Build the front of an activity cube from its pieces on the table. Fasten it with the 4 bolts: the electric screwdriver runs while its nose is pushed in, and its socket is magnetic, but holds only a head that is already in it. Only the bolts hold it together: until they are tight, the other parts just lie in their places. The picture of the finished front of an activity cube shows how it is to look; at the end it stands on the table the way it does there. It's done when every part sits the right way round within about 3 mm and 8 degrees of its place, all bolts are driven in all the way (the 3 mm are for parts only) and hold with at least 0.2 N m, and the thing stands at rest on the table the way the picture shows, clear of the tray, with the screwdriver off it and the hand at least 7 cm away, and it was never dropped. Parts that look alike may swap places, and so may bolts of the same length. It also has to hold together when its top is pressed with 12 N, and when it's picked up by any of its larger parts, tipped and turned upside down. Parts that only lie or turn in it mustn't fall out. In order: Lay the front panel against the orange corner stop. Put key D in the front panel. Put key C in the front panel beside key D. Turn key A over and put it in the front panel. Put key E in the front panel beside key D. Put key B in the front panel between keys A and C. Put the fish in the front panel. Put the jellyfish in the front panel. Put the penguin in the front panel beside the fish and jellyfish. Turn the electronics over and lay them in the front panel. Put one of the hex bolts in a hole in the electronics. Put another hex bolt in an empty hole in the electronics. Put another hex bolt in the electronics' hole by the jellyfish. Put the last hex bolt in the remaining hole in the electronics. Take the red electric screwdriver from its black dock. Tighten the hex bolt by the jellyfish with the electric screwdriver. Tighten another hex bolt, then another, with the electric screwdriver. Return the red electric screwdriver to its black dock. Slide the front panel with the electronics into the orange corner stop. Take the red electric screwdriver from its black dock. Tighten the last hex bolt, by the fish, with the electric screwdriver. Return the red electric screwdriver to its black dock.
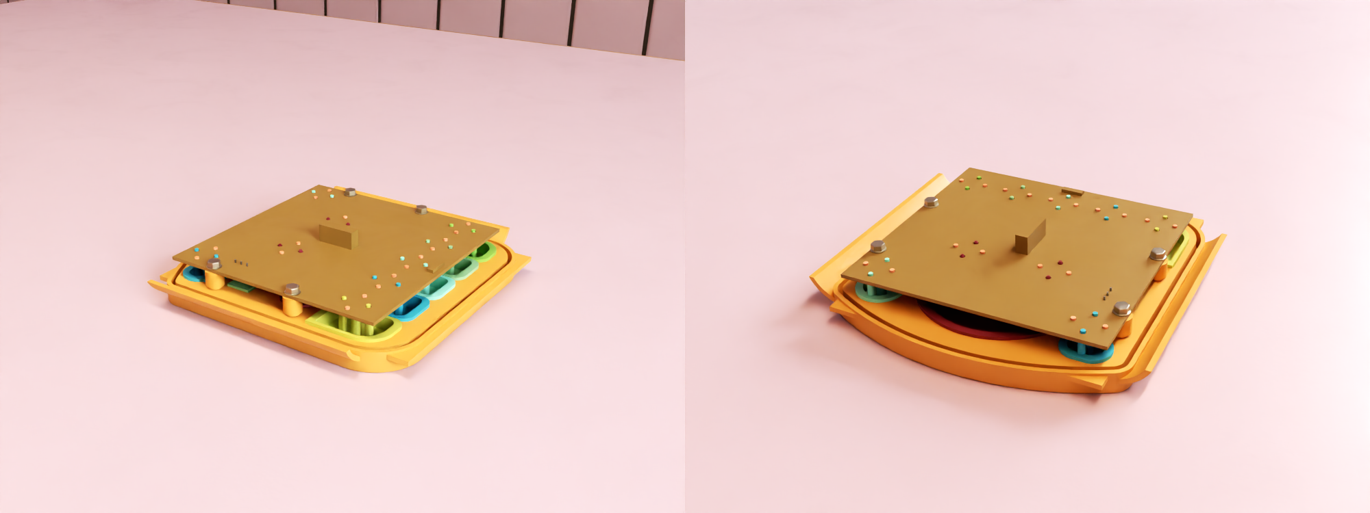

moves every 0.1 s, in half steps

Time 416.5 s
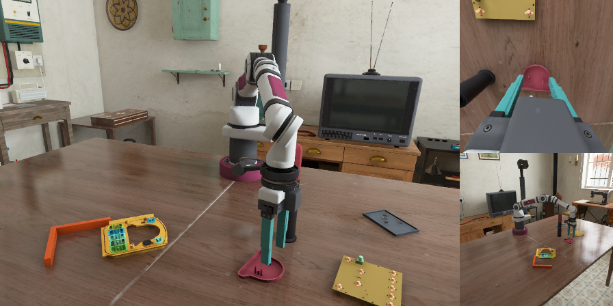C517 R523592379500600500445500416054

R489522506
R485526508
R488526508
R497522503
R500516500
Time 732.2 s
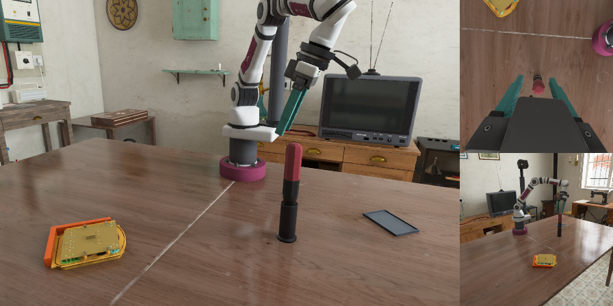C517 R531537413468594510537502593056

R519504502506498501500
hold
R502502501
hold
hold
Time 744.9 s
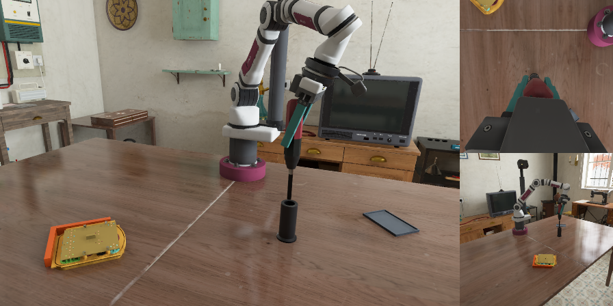C517 R532542414471594515545499589033

R424444498500472496500
R401474496500466496500
R392492494499464497500
R390500495499462497500
R392502496499462497500
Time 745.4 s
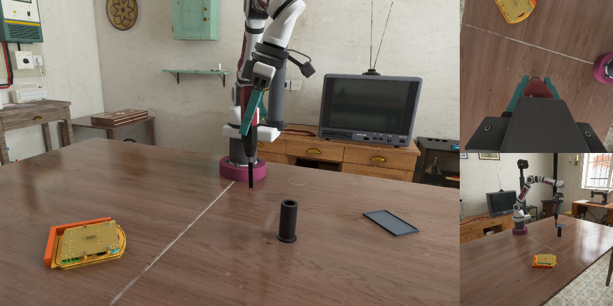C517 R509538414472596507518498598033

R396504496498462499500
R398508497498462499500
R401508496498460499500
R402508497499462502500
R401510496498462504500
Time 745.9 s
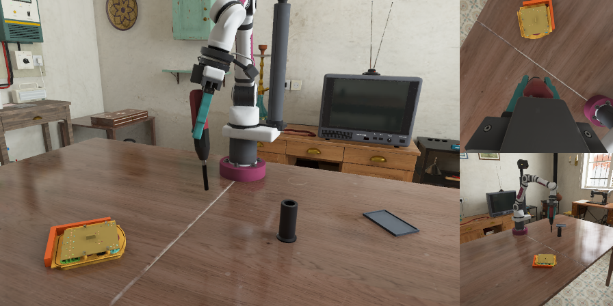C517 R480541413474596496481499598033

R398514497497462503500
R397514494497462503500
R398510492496462505500
R397510494497462505500
R393514499497462505500
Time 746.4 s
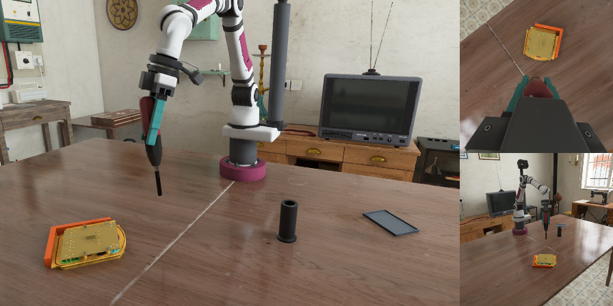C517 R453545412476596485449501586033

R390522500497462507500
R393526499496464509500
R406542498497468507500
R426556499497474507500
R454554499497482505500
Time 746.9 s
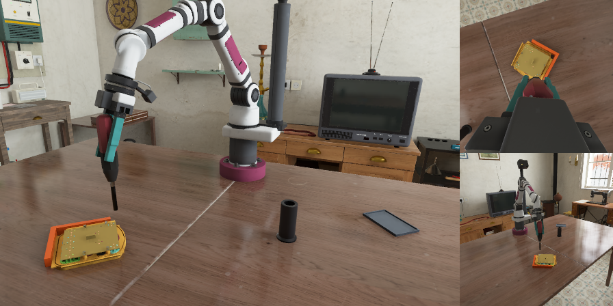C517 R431555412477594476428500569033

R484540497498490504500
R497522497
hold
hold
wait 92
R497500503
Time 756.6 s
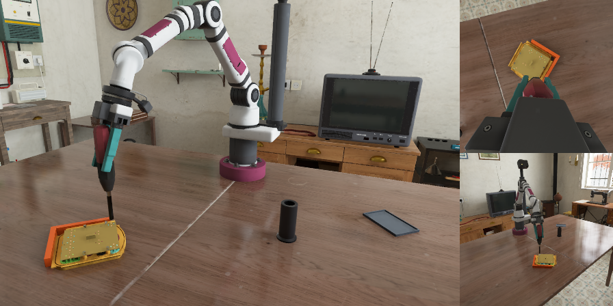C517 R429561412477594474425500566034

R494502504
R488502503
R483502503
R487502505
R492502503497500501500
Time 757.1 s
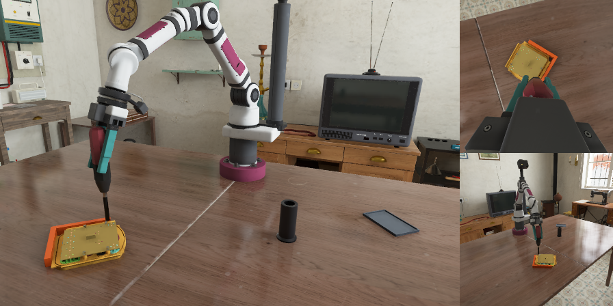C517 R426562413477594474425500566034

R497502501
R500504500500500500500
R500504500
hold
R499504502
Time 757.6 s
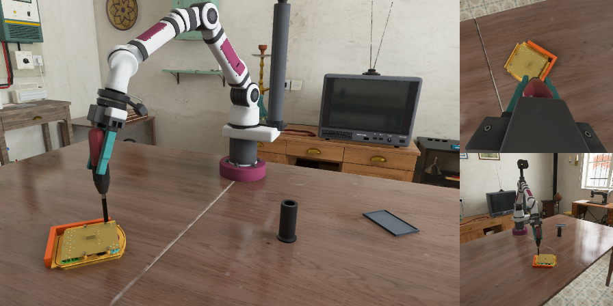C517 R425563413477594473425500566034

hold
R498504499
R499502497
R499500497
hold
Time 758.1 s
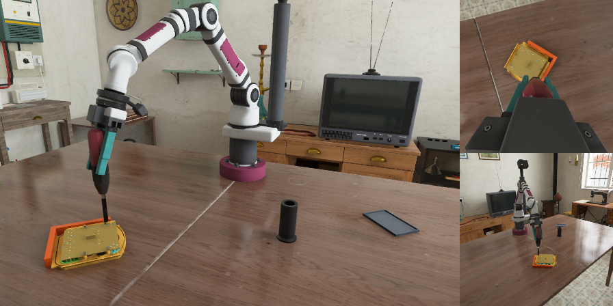C517 R425563413477594474425500566034

R498500499
hold
hold
R500502500
R500504500
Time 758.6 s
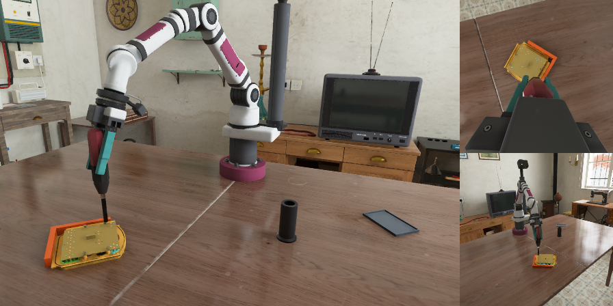C517 R425563413477594474425500566034

R498508499
R499508497
R499508497
R500510500
R500510500
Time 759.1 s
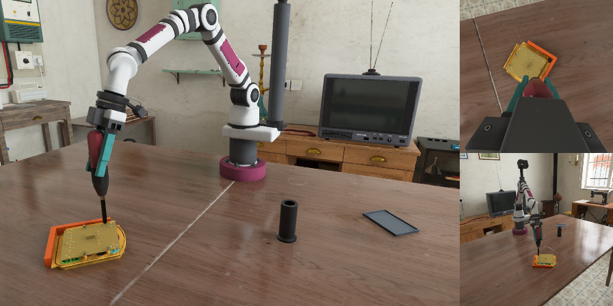C517 R425564413477594474425500566034

hold
hold
R502506501
R502508501
hold
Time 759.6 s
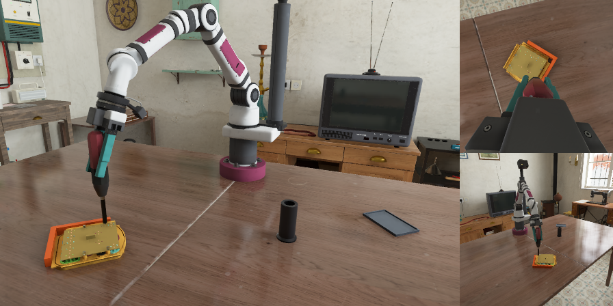C517 R425564413477593473425500566034

R500508500
R500508500
R500510500
hold
R502510501
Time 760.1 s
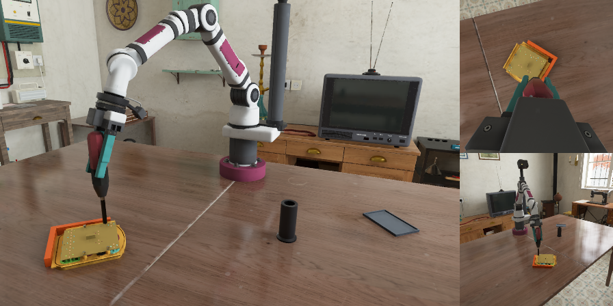C517 R425565413477594473425500566034

hold
hold
R502512501
hold
R500512500
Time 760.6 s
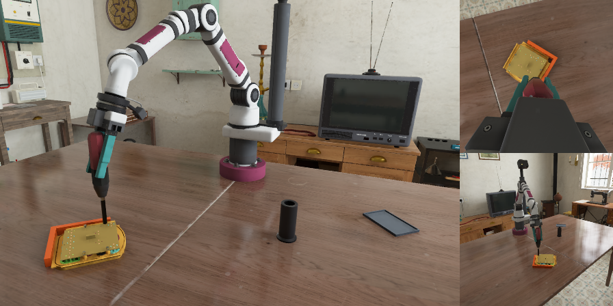C517 R425565413476593473425500566034

hold
hold
hold
R502512501
hold
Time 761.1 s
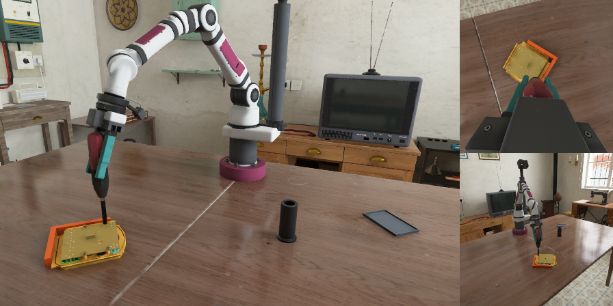C517 R425565413477594473424500566034

hold
hold
hold
hold
hold
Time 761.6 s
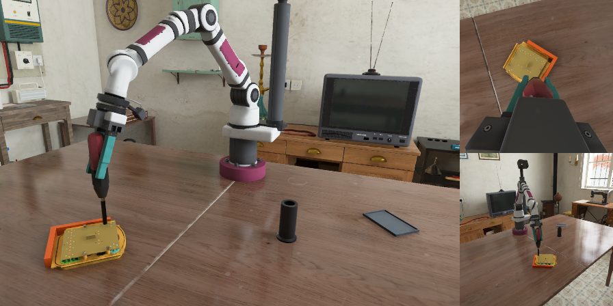C517 R425565413477593473424500565034

hold
hold
hold
hold
hold
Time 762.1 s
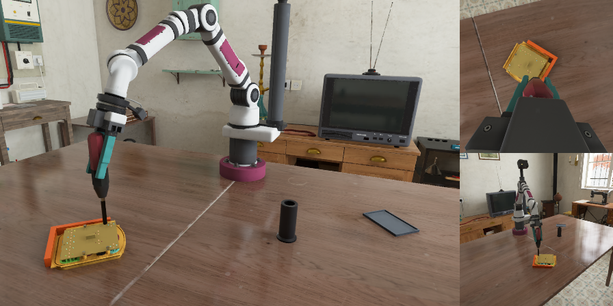C517 R425565413477593473424500566034

hold
hold
hold
hold
hold
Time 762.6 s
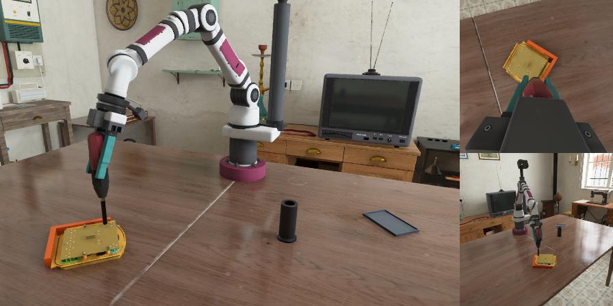C517 R425565413477593473424500566034

hold
hold
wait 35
R502504496506500501500
R502498490512500503500
R505500480520500509500
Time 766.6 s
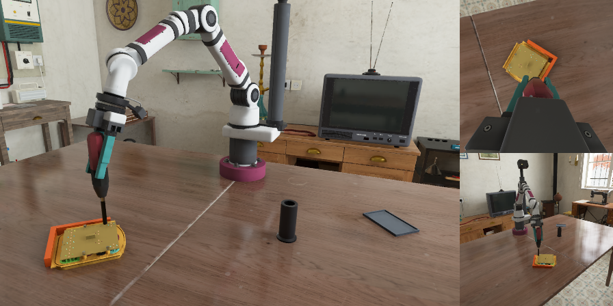C517 R425564411476594477424497565033

R506506472527500513500
R510510465528500515500
R512512466527500517500
R513510466527498517500
R512510470524498515500
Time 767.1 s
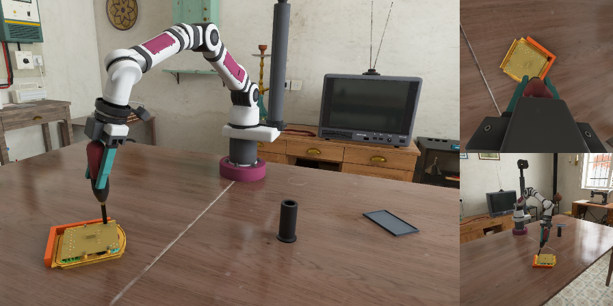C517 R429566403466594503426471561034

R507504481513498510500
R501496489504498506500
R496484498495498502500
R495476506490500498500
R491474514487500494500
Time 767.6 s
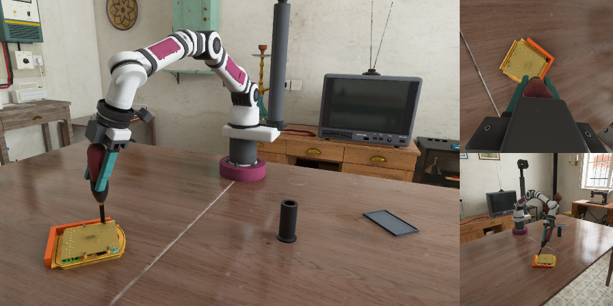C517 R429565402463593506427467560034

R487476518486500491500
R480478519479500488500
R476480520474500486500
R471482520469500486500
R469486519471500487500
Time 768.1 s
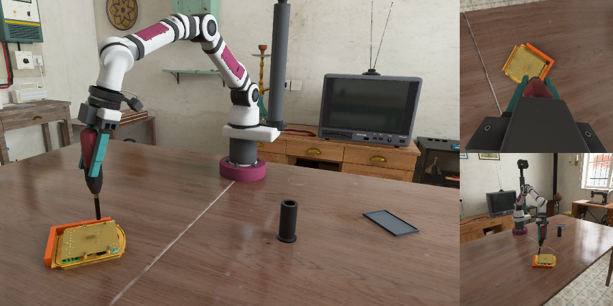C517 R424560406473595485425488565034

R475496515478502490500
R483506512485502493500
hold
R497500503
hold
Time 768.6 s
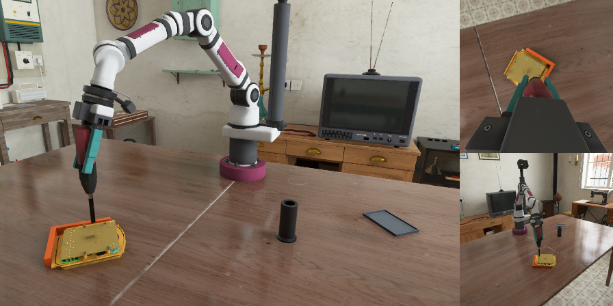C517 R420561409477594474425500566034

hold
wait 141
R497498501
R493500501
R487500500
R483498499
